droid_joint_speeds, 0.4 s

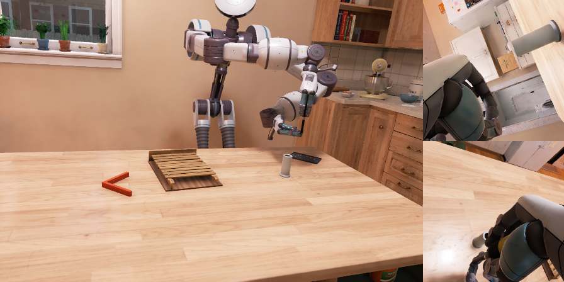R joints 107 6 -87 78 57 -104 106, 781 137 274, -13 4 -99, 77 -62 -13, 20, tips 21 38 153, 34 78 155, 9 80 154. L joints 86 37 -103 106 -36 -81 32, 784 136 166, 77 63 -7, -64 75 -18, 0, tips 26 -49 133, 28 -65 136, 9 -56 79. Torso joints 489. Base. Camera 2050 -702 539, -91 30 -29, 29 96 8

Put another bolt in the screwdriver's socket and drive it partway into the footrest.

[0.00, 0.00, -0.03, -0.01, 0.01, 0.02, 0.01, 0.95, 0.000, 0.000, 0.000, 0.000, 0.000, 0.000, 0.000, 0.000, 0.000, 0.00, 0.00, 0.00, 0.00, 0.00, 0.00, 0.00, 1.00, -0.002, 0.001, 0.000, 0.000, 0.000, 0.000, 0.000, 0.000, 0.000, 0.000, 0.000, 0.000, 0.000]
